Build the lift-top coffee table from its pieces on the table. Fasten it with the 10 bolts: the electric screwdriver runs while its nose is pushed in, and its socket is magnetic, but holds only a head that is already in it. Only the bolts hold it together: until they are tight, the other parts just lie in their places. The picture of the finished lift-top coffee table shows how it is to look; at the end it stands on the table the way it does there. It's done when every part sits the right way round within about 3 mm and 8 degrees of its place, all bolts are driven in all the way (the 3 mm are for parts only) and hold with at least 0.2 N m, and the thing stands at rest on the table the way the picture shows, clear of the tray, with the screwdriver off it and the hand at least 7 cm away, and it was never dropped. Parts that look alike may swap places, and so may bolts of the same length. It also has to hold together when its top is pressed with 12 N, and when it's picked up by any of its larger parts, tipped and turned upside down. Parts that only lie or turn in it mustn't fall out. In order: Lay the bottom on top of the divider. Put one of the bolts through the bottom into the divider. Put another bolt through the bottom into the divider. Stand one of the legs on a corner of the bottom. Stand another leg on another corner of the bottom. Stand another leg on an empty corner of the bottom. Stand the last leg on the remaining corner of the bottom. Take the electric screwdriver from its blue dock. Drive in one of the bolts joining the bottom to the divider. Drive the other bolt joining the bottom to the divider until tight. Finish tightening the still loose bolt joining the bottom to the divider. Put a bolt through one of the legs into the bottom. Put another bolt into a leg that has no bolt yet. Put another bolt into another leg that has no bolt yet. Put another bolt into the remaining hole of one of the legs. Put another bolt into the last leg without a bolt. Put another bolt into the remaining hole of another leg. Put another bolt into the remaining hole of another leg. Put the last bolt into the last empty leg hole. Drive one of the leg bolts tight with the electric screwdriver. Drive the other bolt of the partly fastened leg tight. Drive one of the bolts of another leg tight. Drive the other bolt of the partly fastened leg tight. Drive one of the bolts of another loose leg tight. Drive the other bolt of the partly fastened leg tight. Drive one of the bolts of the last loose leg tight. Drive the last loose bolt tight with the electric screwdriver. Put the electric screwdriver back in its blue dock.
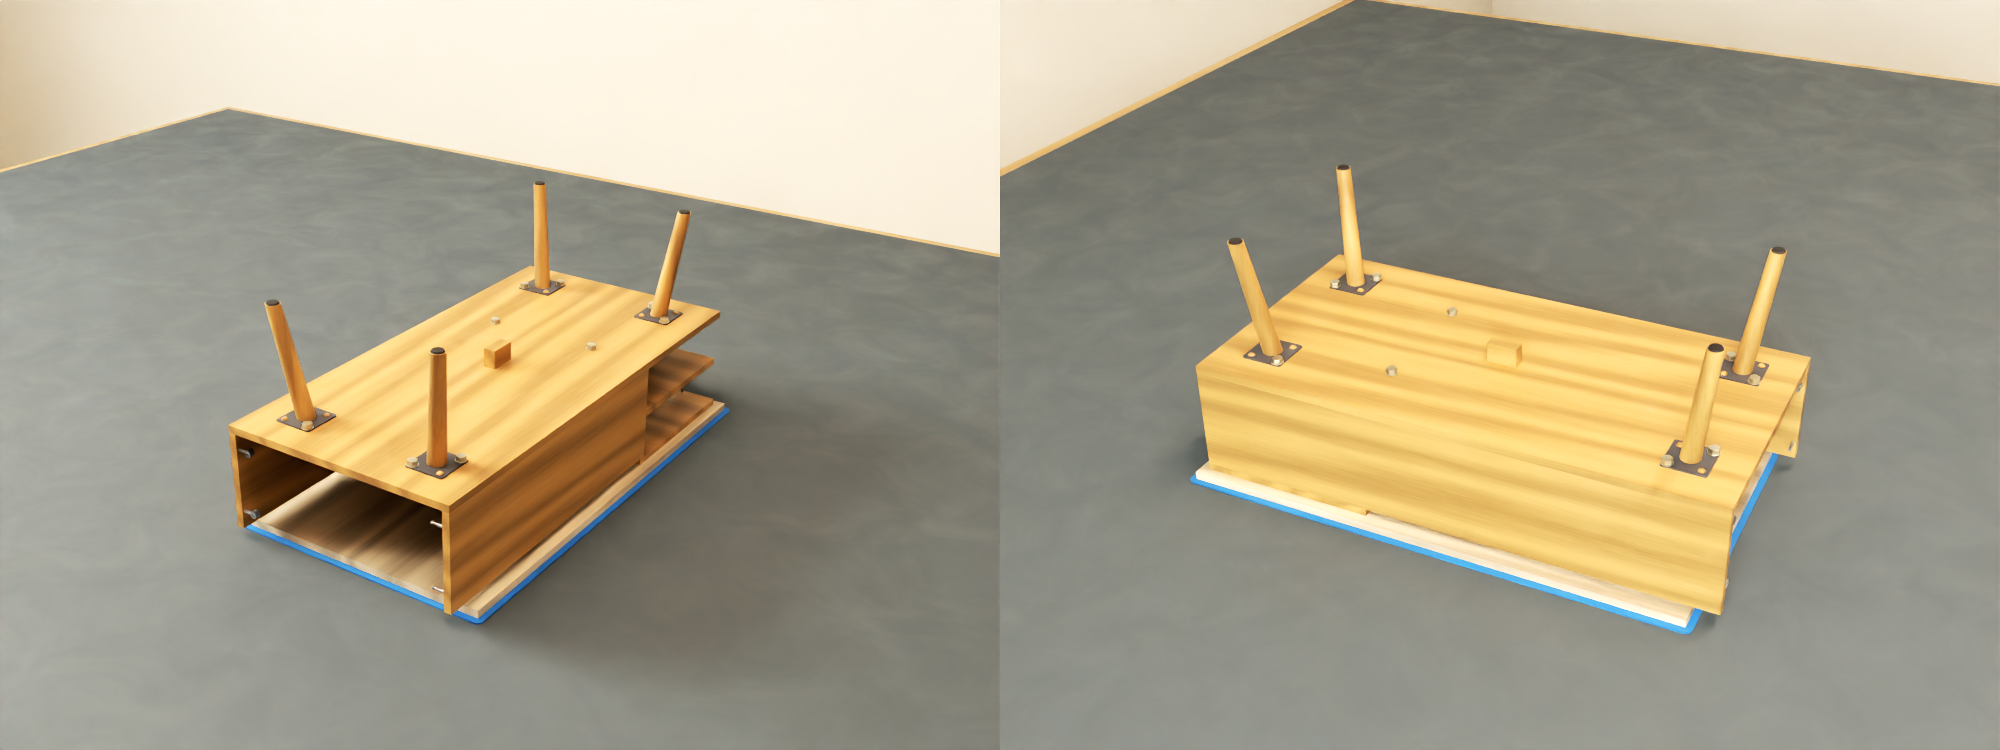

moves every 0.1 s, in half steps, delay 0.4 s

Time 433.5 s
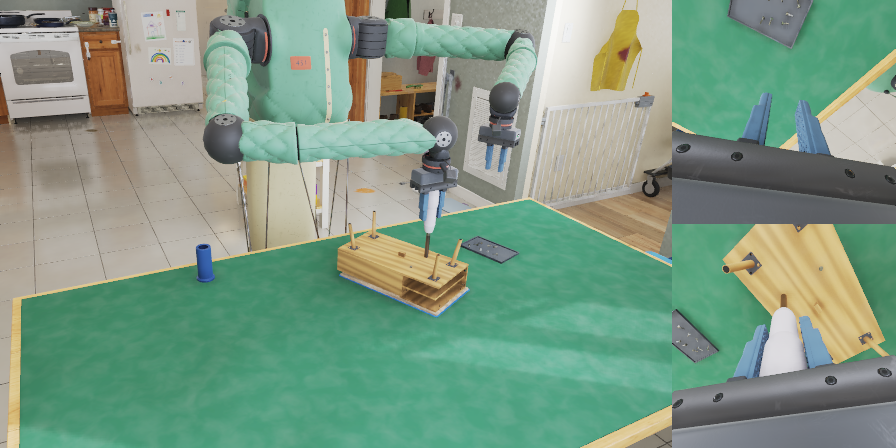C525 R563647576500600501411500455035e436595571 L622639652500600500419500559028e659561771

hold
hold
hold
hold
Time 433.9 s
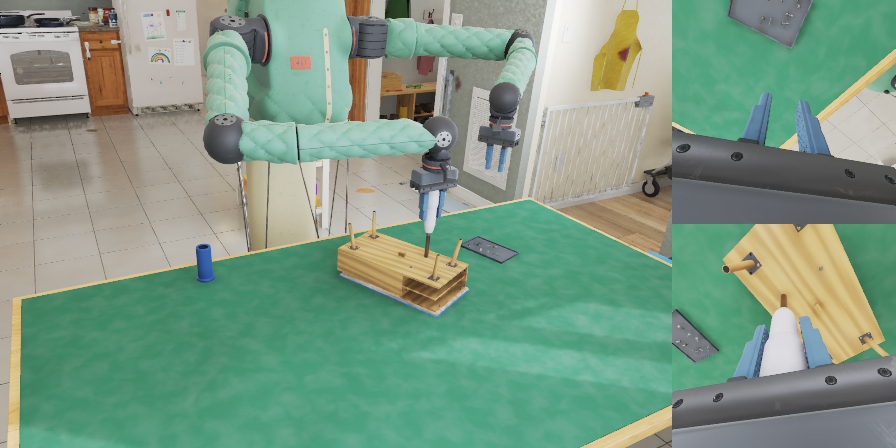C525 R563647576500600501411500455035e436595571 L622639652500600500419500559028e659561771

hold
hold
hold
hold
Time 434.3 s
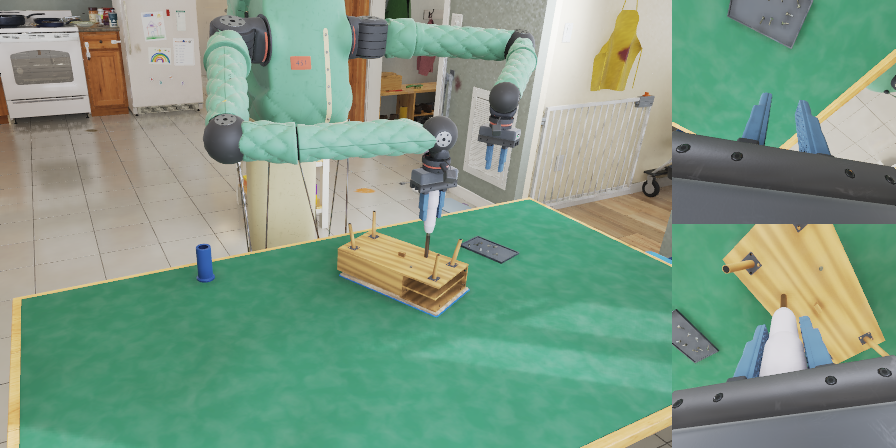C525 R563647576500600501411500455035e436595571 L622639652500600500419500559028e659561771

hold
hold
hold
hold
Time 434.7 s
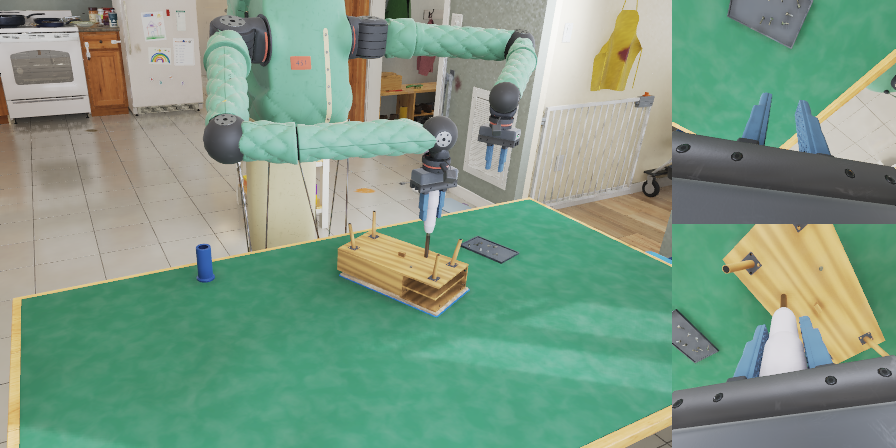C525 R563647576500600501411500455035e436595571 L622639652500600500419500559028e659561771

hold
hold
hold
hold
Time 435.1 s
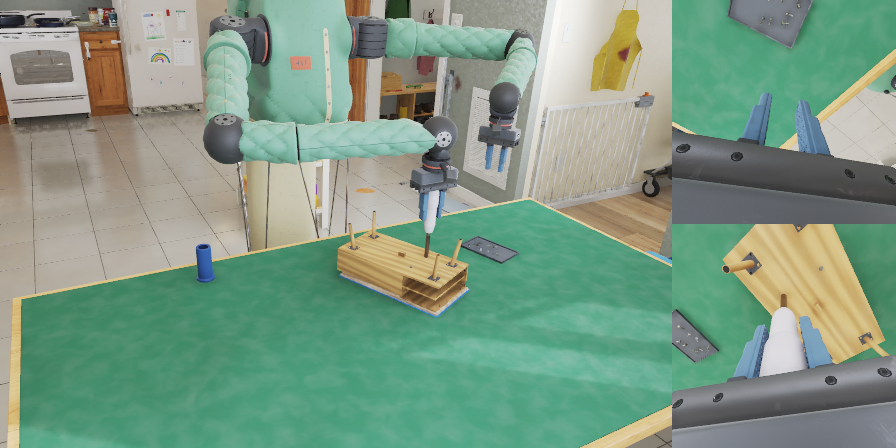C525 R563647576500600501411500455035e436595571 L622639652500600500419500559028e659561771

hold
hold
hold
hold
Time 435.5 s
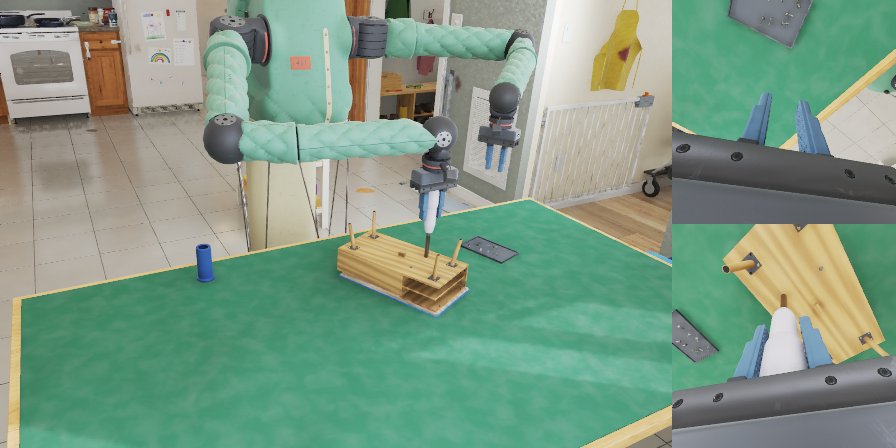C525 R563647576500600501411500455035e436595571 L622639652500600500419500559028e659561771

hold
hold
hold
hold
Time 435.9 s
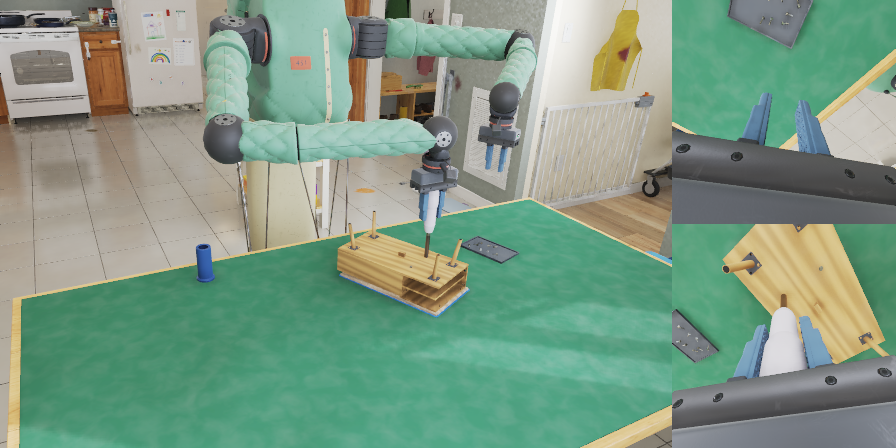C525 R563647576500600501411500455035e436595571 L622639652500600500419500559028e659561771

hold
hold
hold
hold
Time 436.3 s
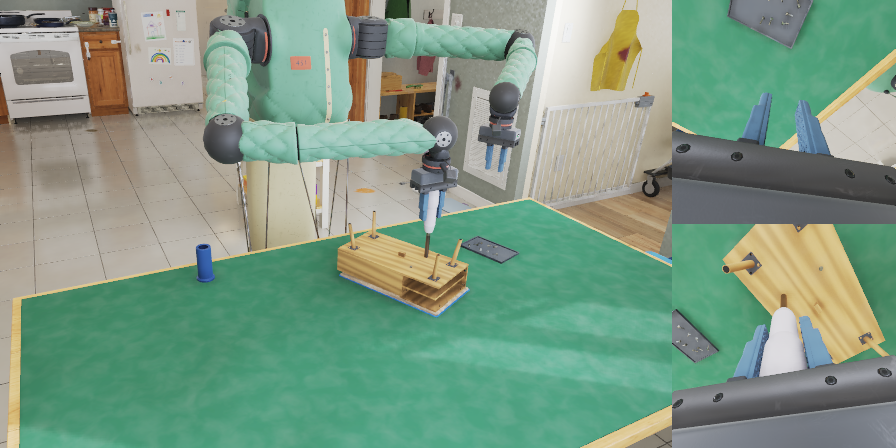C525 R563647576500600501411500455035e436595571 L622639652500600500419500559028e659561771

hold
hold
hold
hold
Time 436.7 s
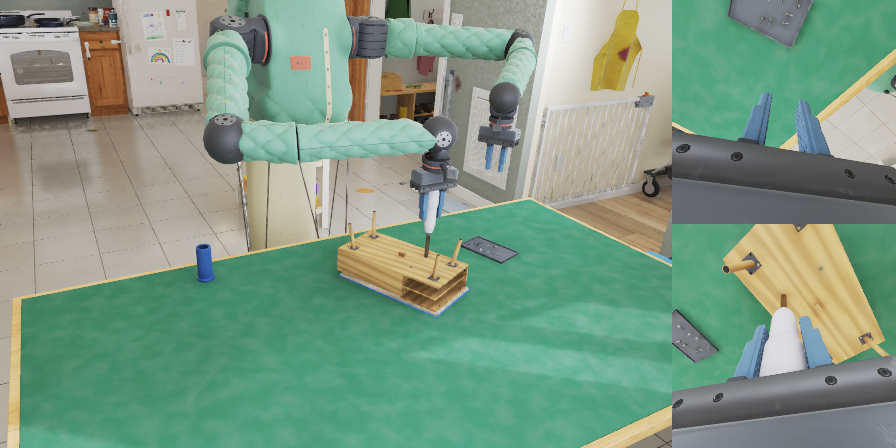C525 R563647576500600501411500455035e436595571 L622639652500600500419500559028e659561771

hold
hold
hold
hold
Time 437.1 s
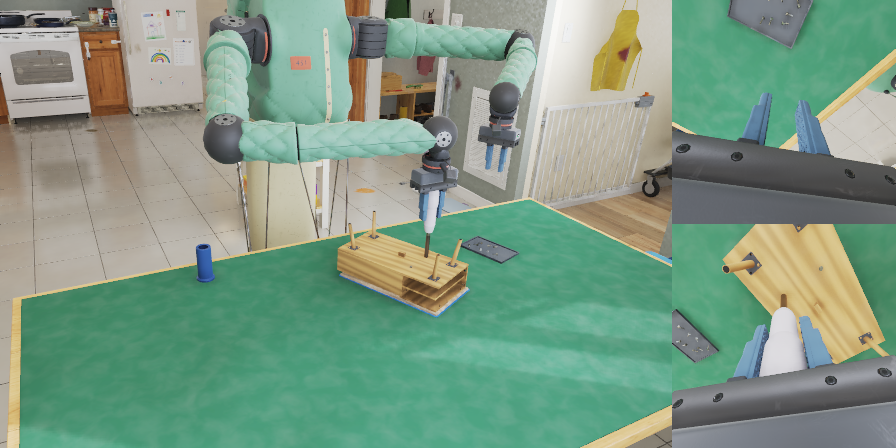C525 R563647576500600501411500455035e436595571 L622639652500600500419500559028e659561771

hold
hold
hold
hold
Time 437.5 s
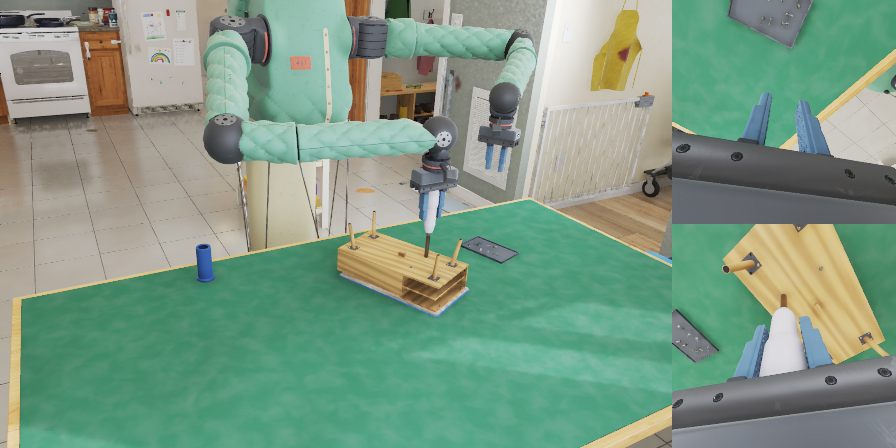C525 R563647576500600501411500455035e436595571 L622639652500600500419500559028e659561771

hold
hold
hold
hold
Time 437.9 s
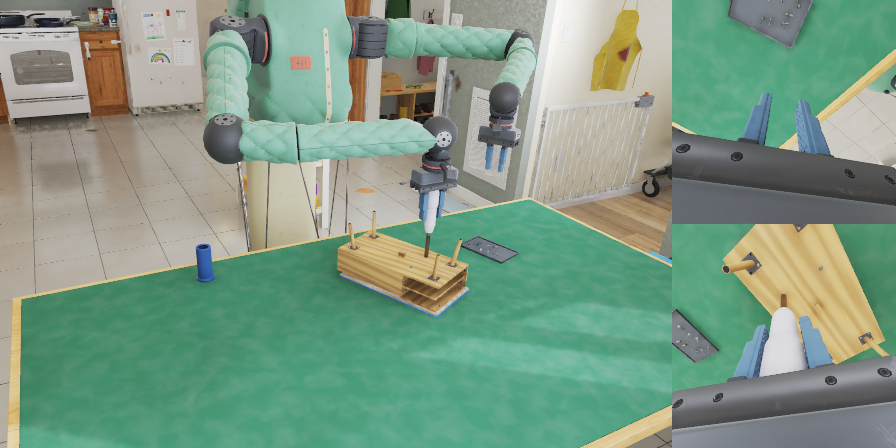C525 R563647576500600501411500455035e436595571 L622639652500600500419500559028e659561771

hold
hold
hold
hold
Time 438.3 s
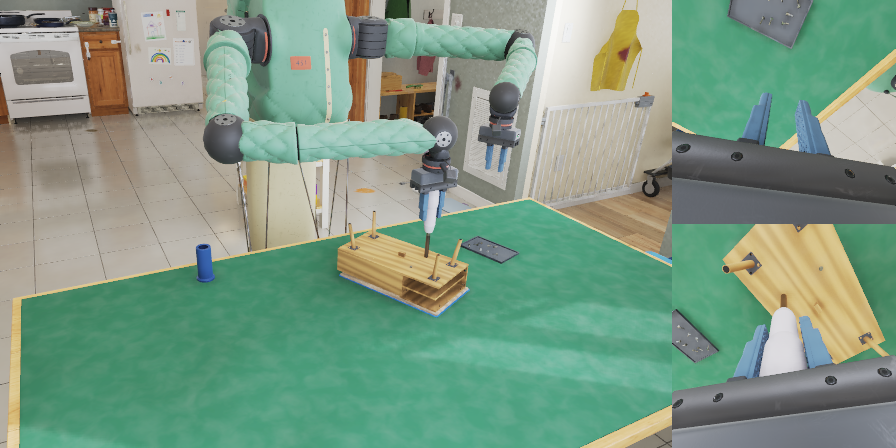C525 R563647576500600501411500455035e436595571 L622639652500600500419500559028e659561771

hold
hold
hold
hold
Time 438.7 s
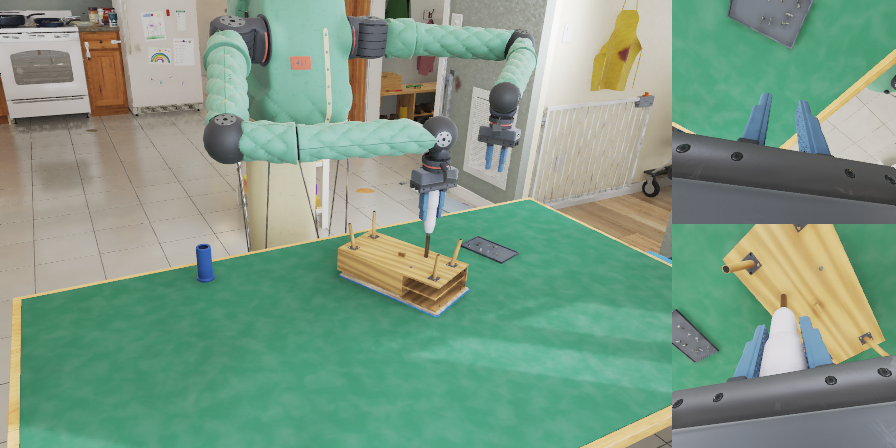C525 R563647576500600501411500455035e436595571 L622639652500600500419500559028e659561771

hold
hold
hold
hold
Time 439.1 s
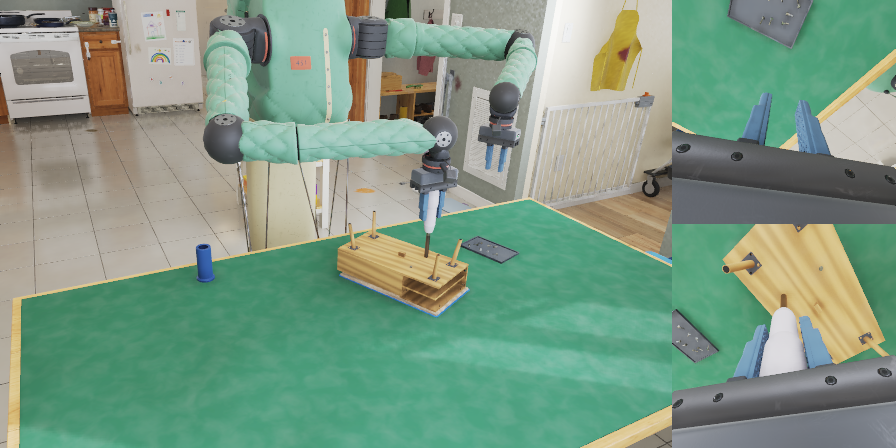C525 R563647576500600501411500455035e436595571 L622639652500600500419500559028e659561771

hold
hold
hold
hold
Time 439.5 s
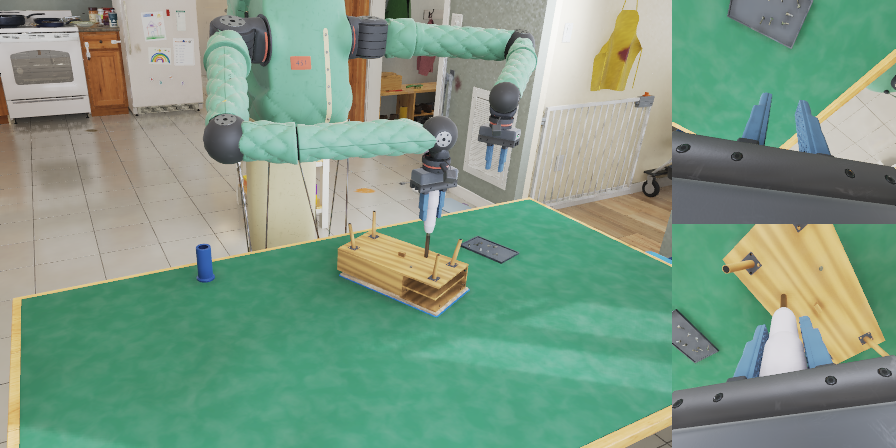C525 R563647576500600501411500455035e436595571 L622639652500600500419500559028e659561771

hold
hold
R496504500
R496500500
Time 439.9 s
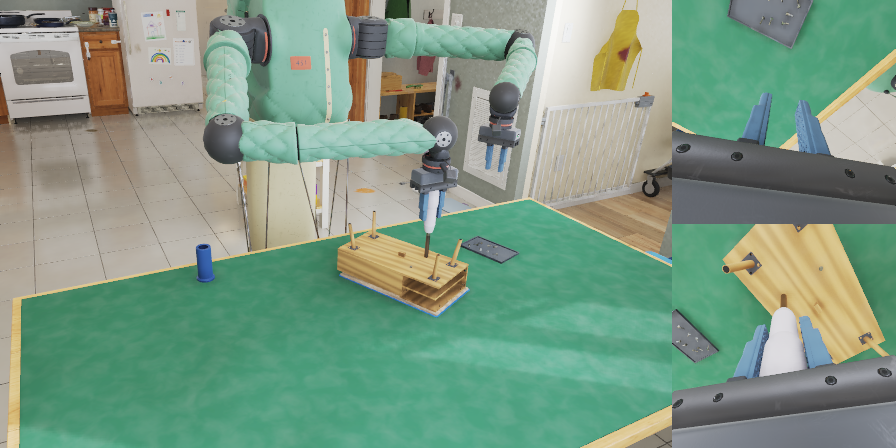C525 R563647576500600501411500455035e436595571 L622639652500600500419500559028e659561771

R496492500
R495482498
R489472492
R482458482
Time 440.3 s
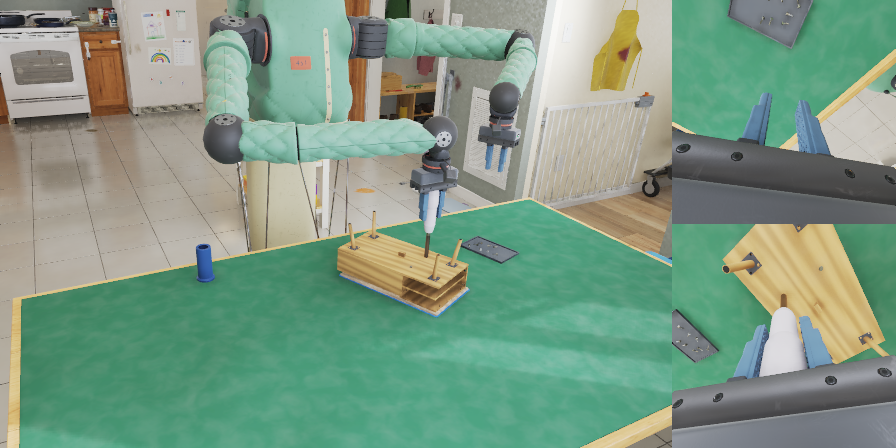C525 R563647576500600501411500455035e436595571 L622639652500600500419500559028e659561771

R473458471
R464466457
R460480455
R465494459
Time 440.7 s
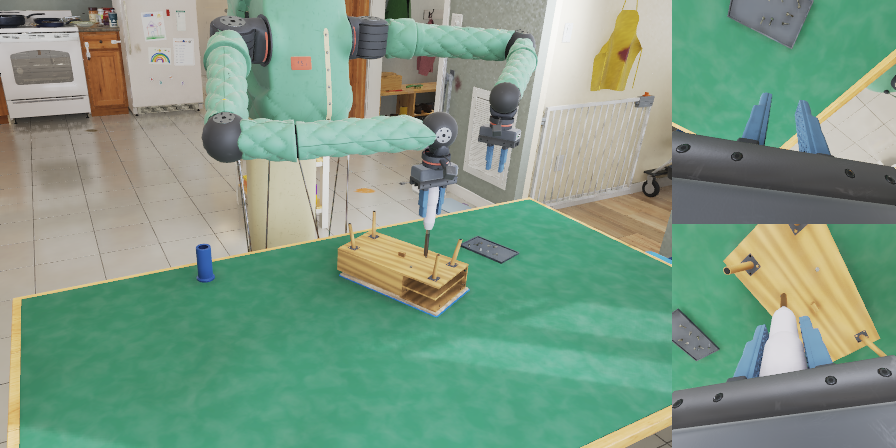C525 R561642574499600501411500455035e434593570 L622639652500600500419500559028e659561771

R473504471
R483506484
R492504493
hold
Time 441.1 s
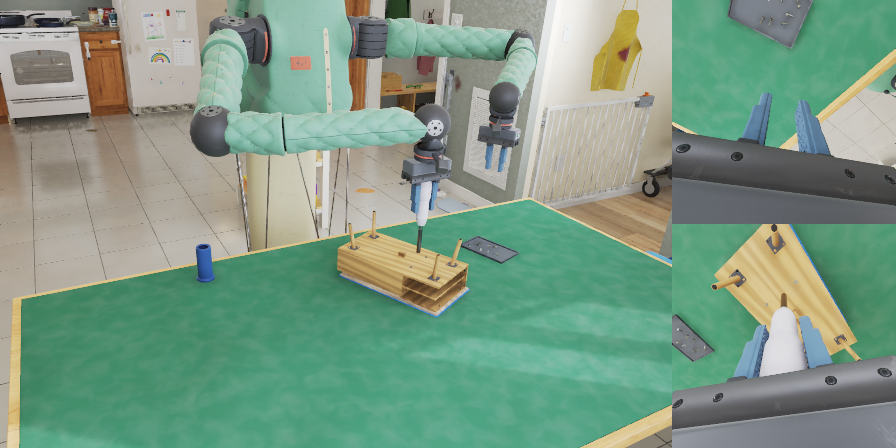C525 R555638566499600501411500455035e429590569 L622639652500600500419500559028e659561771

hold
hold
hold
hold
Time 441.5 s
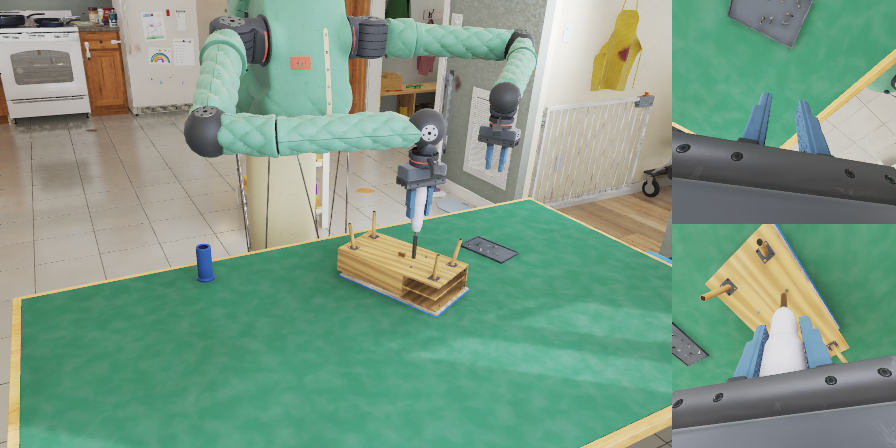C525 R552640562499600501411500455035e426590569 L622639652500600500419500558028e659561772

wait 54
R496496502
R496500500
R496504500
R495504498
R493504499
R493506499
R493506499
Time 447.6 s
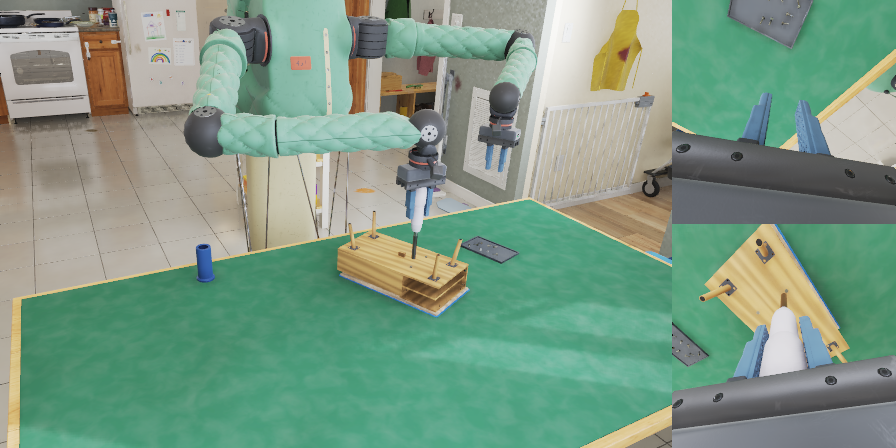C525 R552641562499600501411500455035e426591569 L622639652500600500419500559028e659561771

R495506498
R496506500
R496506502
R496506502
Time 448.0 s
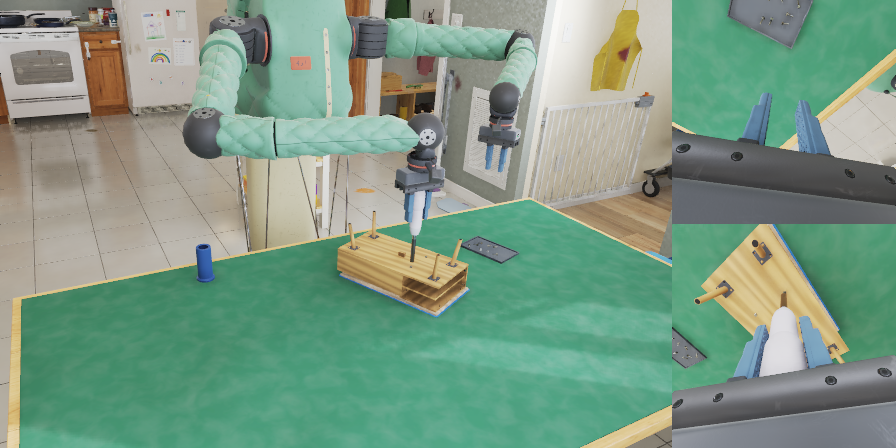C525 R551643562499600501411500455035e425592569 L622639652500600500419500559028e659561771

R496504502
R498504501
R498506501
R496508502
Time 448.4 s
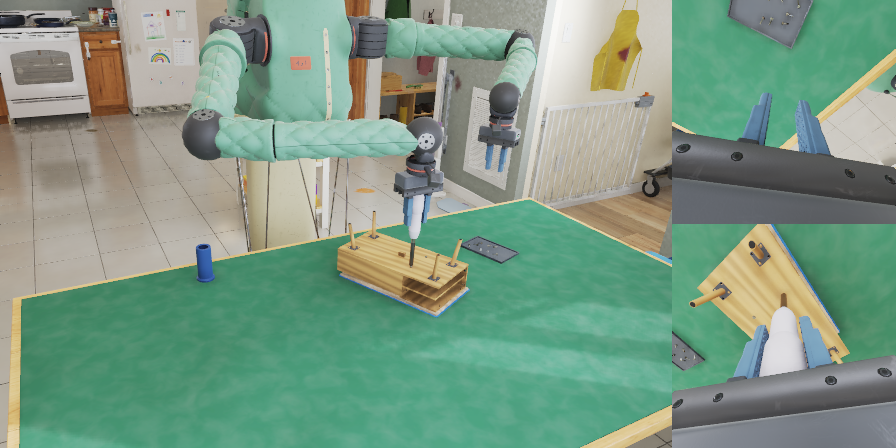C525 R551645561499600501411500455035e424592569 L622639652500600500419500559028e659561771

R496508502
R496508502
R498508501
hold
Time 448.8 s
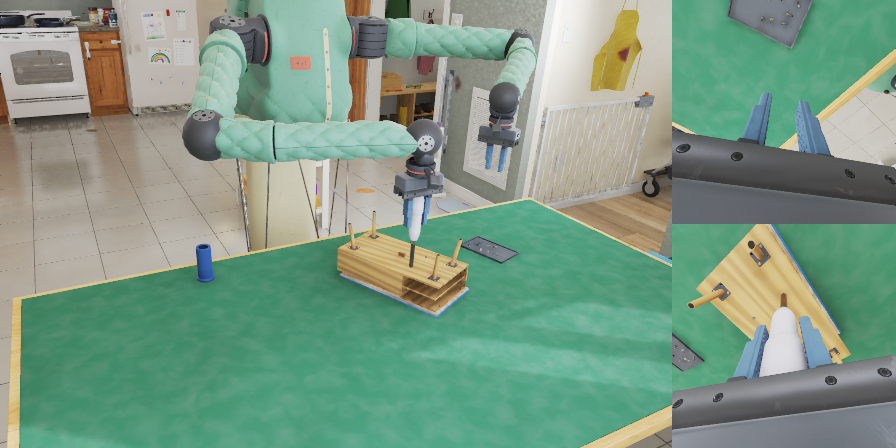C525 R551646561499600501411500455035e425593570 L622639652500600500419500559028e659561771

R496506502500500500500
R496506502
hold
hold
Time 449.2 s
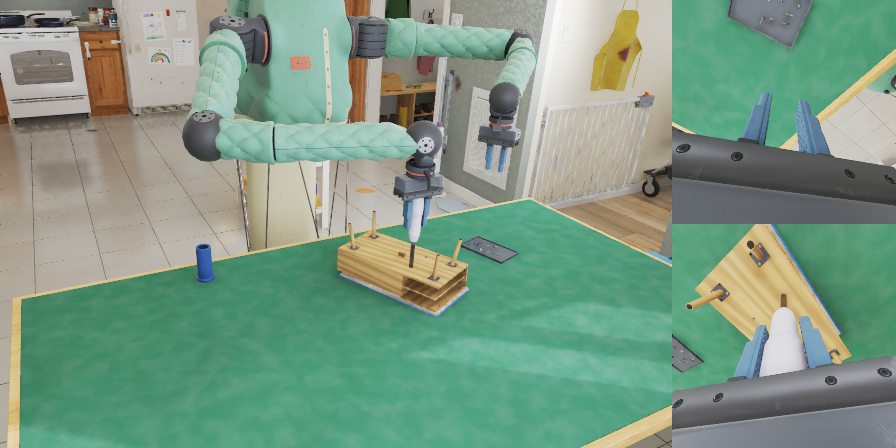C525 R551647561499600502411500455035e425593570 L622639652500600500419500559028e659561771

R496506502
hold
hold
hold
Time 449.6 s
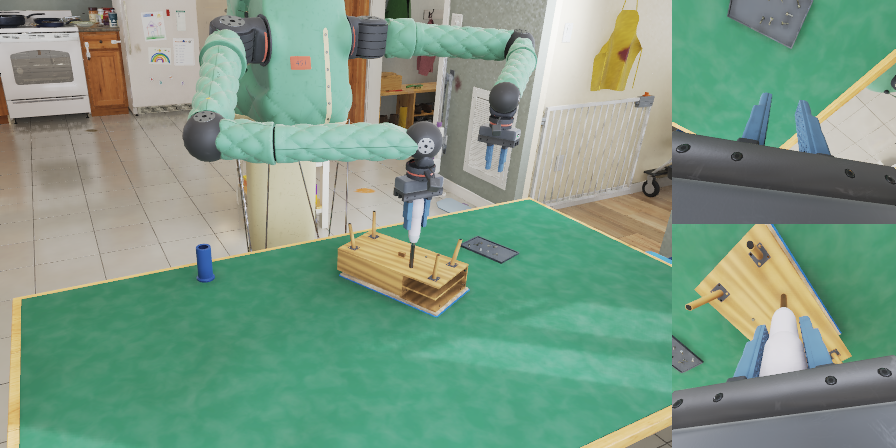C525 R551647561499600501411500454035e425593570 L622639652500600500419500559028e659561771

hold
hold
hold
hold
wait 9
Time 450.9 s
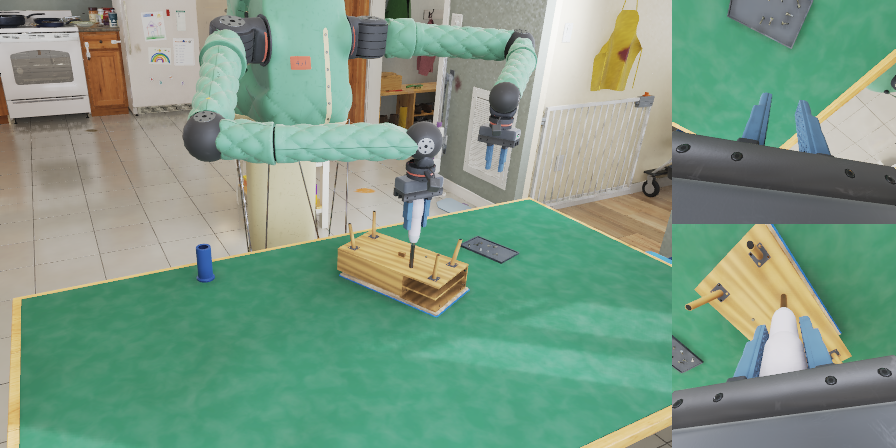C525 R551647561499600502411500455035e425594570 L622639652500600500419500559028e659561771

hold
hold
hold
hold
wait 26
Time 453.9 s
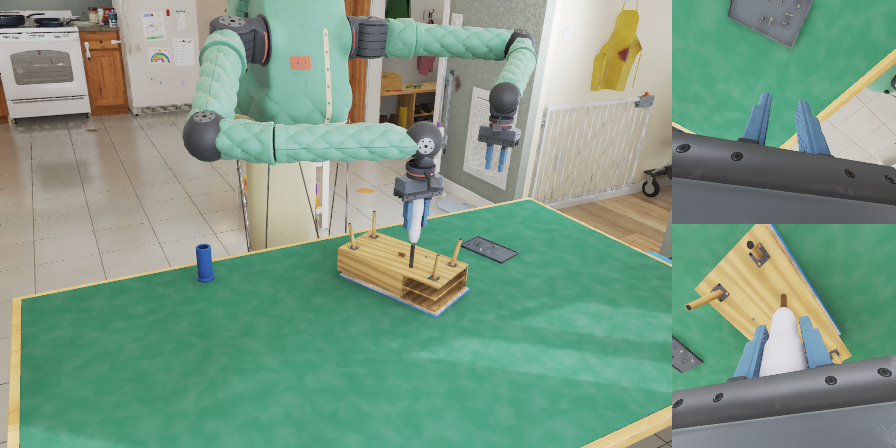C525 R551647561499600502411500455035e425594570 L622639652500600500419500559028e659561771

hold
hold
hold
hold
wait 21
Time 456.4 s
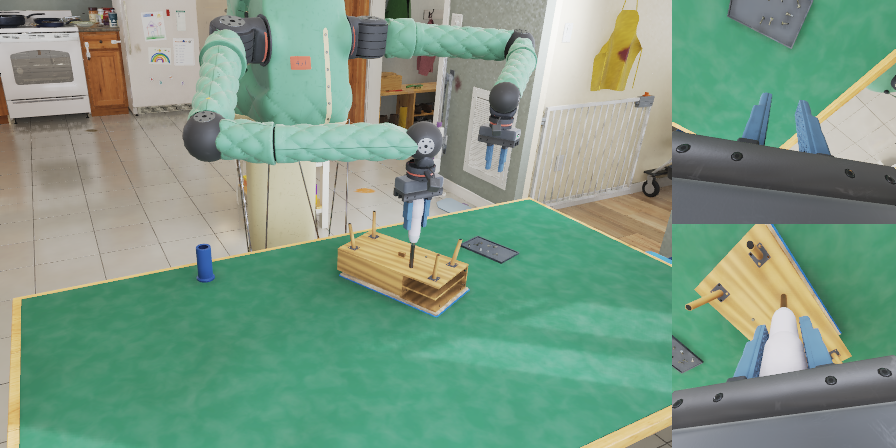C525 R551647561499600502411500455035e425594570 L622639652500600500419500559028e659561771

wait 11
R496504502 L497496499
R497500504 L497494499501496502500
R497494504 L497494495503488507503
R495484503 L498498486509476514500
R488476503 L498508477514460520495
R479468501 L496522464522442527500
R465466501 L495538453533430531492
R447472501 L497554444541422534500e498534394
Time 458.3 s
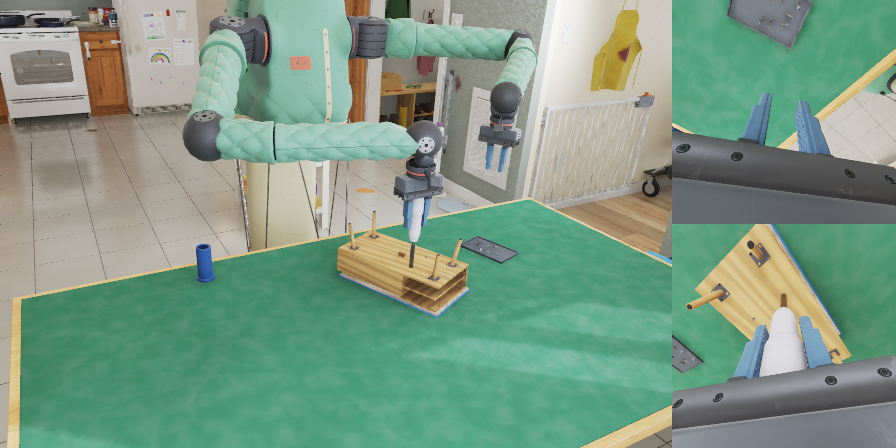C525 R551646561499600501411500455035e424593570 L622639651496600502416496554031e659562769

R428476499 L497570437550420534496
R410478501 L498582432559420531500
R397482503 L497590433566424526500e475568361
R390486506 L498590436569432523500
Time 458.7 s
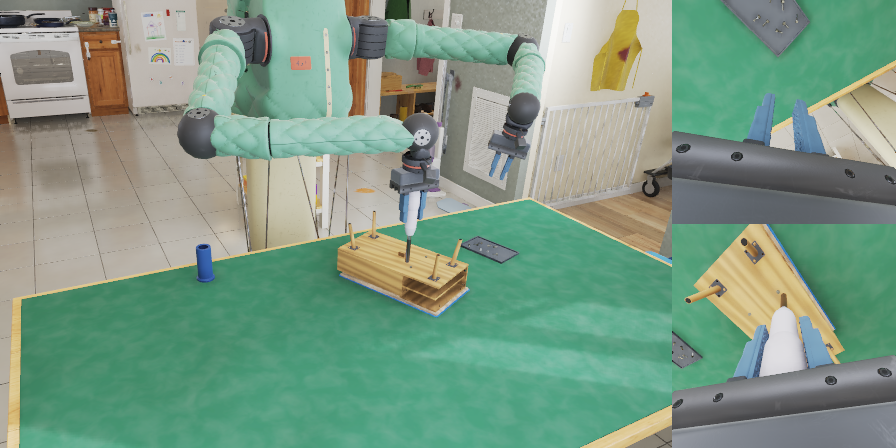C525 R547641561499600501411500455035e421591569 L622644644476596512405475518021e660565760

R385490506 L501588442569440520495
R383490505 L501582451566450517500e446580369
R379490503500500500500 L501576460560462513500
R377492502 L500562469545474510500
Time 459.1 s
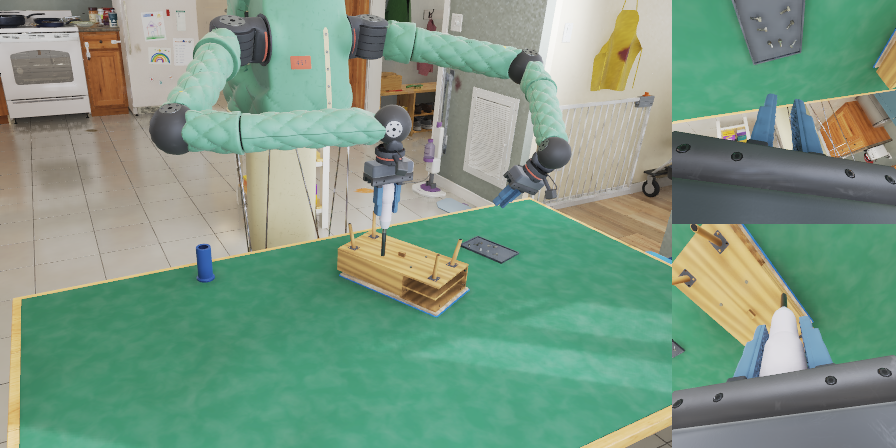C525 R530638561500600501411500455035e403589569 L622662630444578526423462449017e657575736

R375496502 L499548480529484504500
R380498504 L500528491513492500500
R379498503 L500514496
R385500500 L498504501500500500500
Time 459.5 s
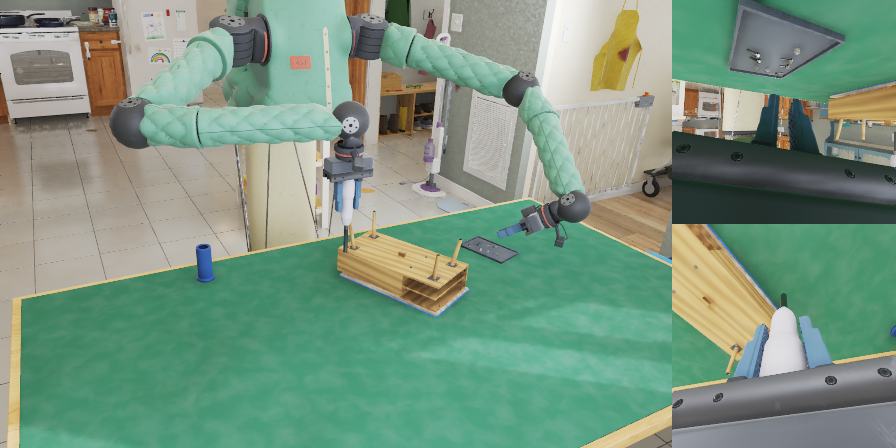C525 R502636562500600501411500455035e373586575 L623682618421551534456492411012e646593708

R386500497
R391502499498500501500e417474549
R397504503
R413502504
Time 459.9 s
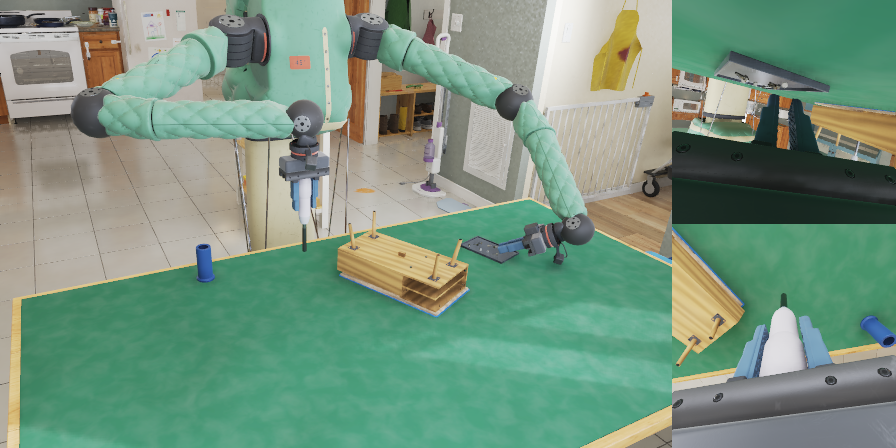C525 R477637562500600501411500455035e349582586 L623688615419547534461500408012e643597704

R428502503
R447502505
R465502506
R482500504
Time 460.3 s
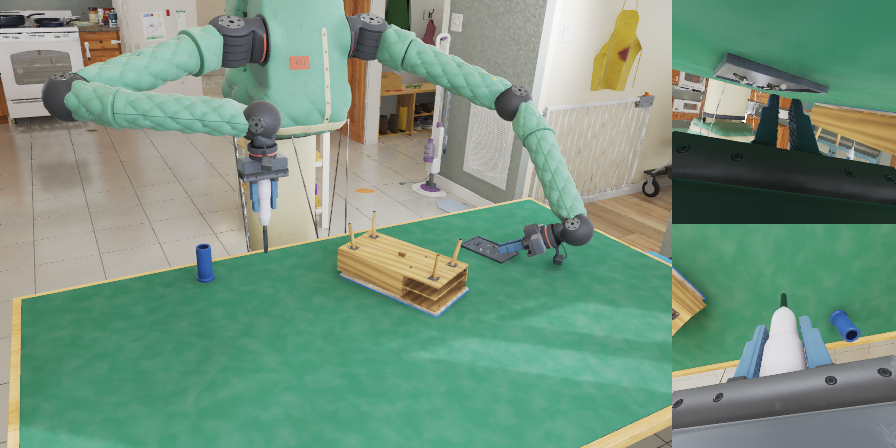C525 R456638561500600500411500455035e334577595 L623688615419547534461500408012e643597704

hold
R499496503
hold
hold
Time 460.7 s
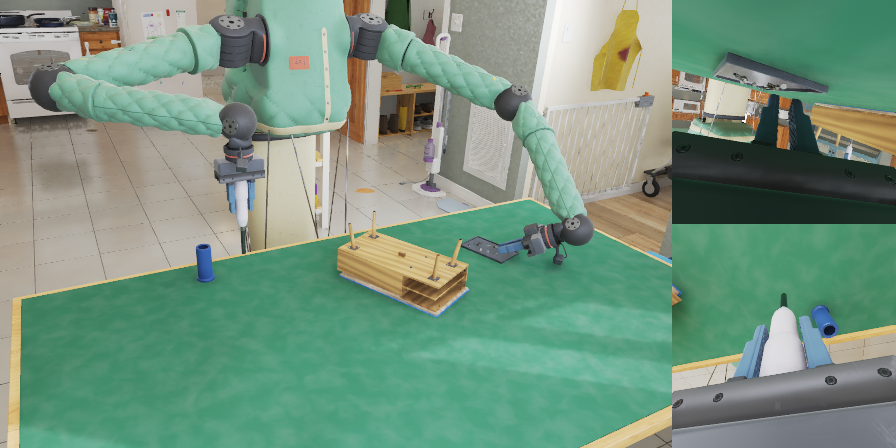C525 R444639562500600500411500455035e325574602 L623688615419547534461500408012e643598704

hold
hold
hold
hold
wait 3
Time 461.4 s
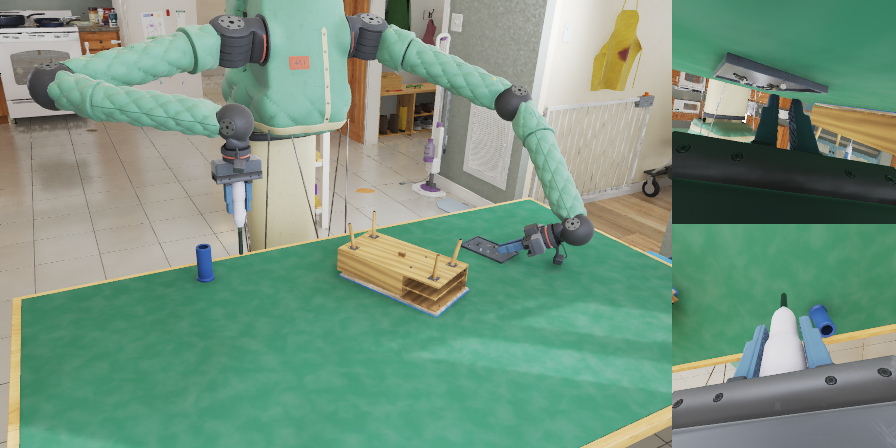C525 R443640562500600500411500455035e324573603 L623688615419547534461500408012e643597704

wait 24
L498500505
L495502507500498500500
L494504510500496500500
L494506510
L495506509500498500500
L495506507500498500500e491508486
L498506505
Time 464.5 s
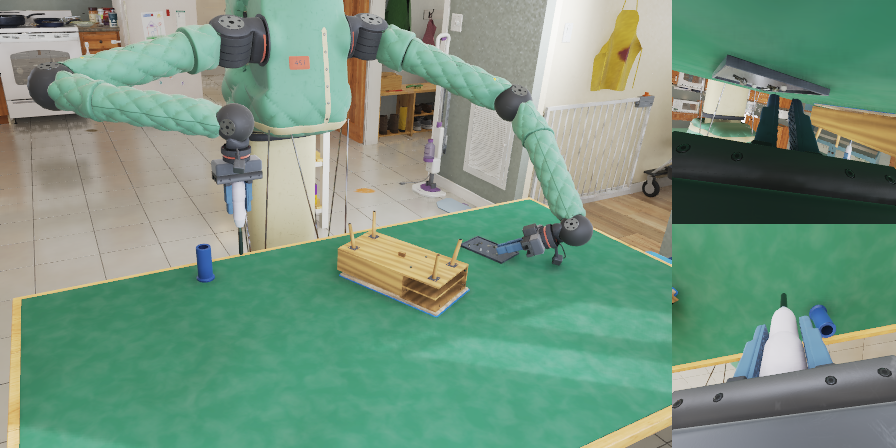C525 R443640562500600500411500455035e324573603 L622689616418547533462500407012e643598705

L499506503
hold
L501500502
hold
